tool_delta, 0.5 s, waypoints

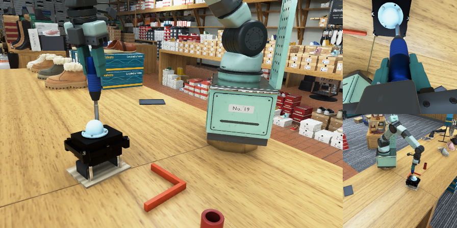R -200 102 639, 9 98 18, -90 0 43, 34. Camera 389, 1 32 95, 100 -4 0

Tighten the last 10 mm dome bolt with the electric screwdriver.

R501500503500500500490
